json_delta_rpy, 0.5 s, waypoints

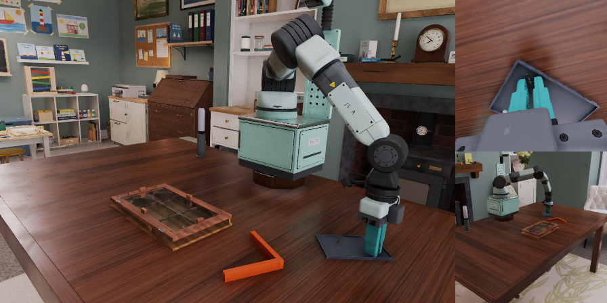R 250 441 16, 0 0 -100, 100 -6 0, 11. Camera 949 649 395, -70 -67 -25, -70 71 3

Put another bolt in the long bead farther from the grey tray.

{"arm": {"position": {"x": 0.4, "y": -0.8, "z": -2.2}, "grip": 0.00}}
